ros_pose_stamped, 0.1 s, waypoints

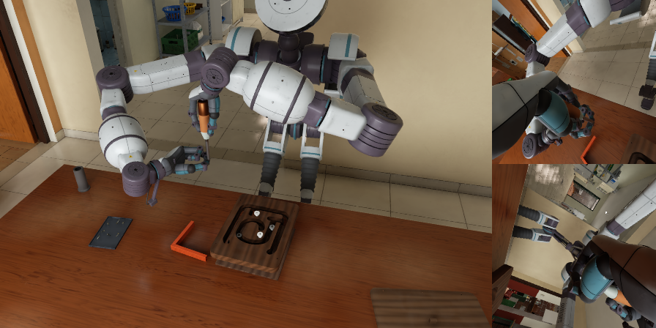R 517 -183 245, -34 94 -4, -94 -33 9, 0, tips 26 50 133, 28 67 135, 9 55 82. L 518 -189 367, 8 -1 -100, 57 82 4, 24, tips 21 -33 153, 34 -77 154, 8 -78 154. Base. Camera 1540 242 971, -79 -23 -56, -27 96 -2
right_pose: {position: {x: 0.5175, y: -0.1833, z: 0.2449}, orientation: {x: -0.572, y: 0.440, z: 0.583, w: 0.373}}
right_gripper: {position: 0.0000}
right_thumb: {thumb_x: 0.0261, thumb_y: 0.0503, thumb_z: 0.1330}
right_index: {index_x: 0.0275, index_y: 0.0671, index_z: 0.1351}
right_middle: {middle_x: 0.0088, middle_y: 0.0545, middle_z: 0.0824}
left_pose: {position: {x: 0.5177, y: -0.1889, z: 0.3668}, orientation: {x: 0.299, y: 0.954, z: 0.008, w: 0.037}}
left_gripper: {position: 0.0244}
left_thumb: {thumb_x: 0.0207, thumb_y: -0.0325, thumb_z: 0.1531}
left_index: {index_x: 0.0337, index_y: -0.0769, index_z: 0.1542}
left_middle: {middle_x: 0.0083, middle_y: -0.0777, middle_z: 0.1536}
base: {forward: 0.0000, left: 0.0000, turn_left: 0.000}

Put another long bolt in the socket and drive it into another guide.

right_pose: {position: {x: 0.5172, y: -0.1836, z: 0.2459}, orientation: {x: -0.573, y: 0.441, z: 0.583, w: 0.372}}
right_thumb: {thumb_x: 0.0250, thumb_y: 0.0515, thumb_z: 0.1325}
right_index: {index_x: 0.0276, index_y: 0.0652, index_z: 0.1334}
right_middle: {middle_x: 0.0088, middle_y: 0.0547, middle_z: 0.0824}
left_pose: {position: {x: 0.5177, y: -0.1889, z: 0.3730}, orientation: {x: 0.303, y: 0.952, z: 0.007, w: 0.037}}
left_gripper: {position: 0.0097}
left_thumb: {thumb_x: 0.0225, thumb_y: -0.0595, thumb_z: 0.1451}
left_index: {index_x: 0.0319, index_y: -0.0645, index_z: 0.1495}
left_middle: {middle_x: 0.0083, middle_y: -0.0648, middle_z: 0.1481}
base: {forward: -0.0001, left: 0.0000, turn_left: -0.001}
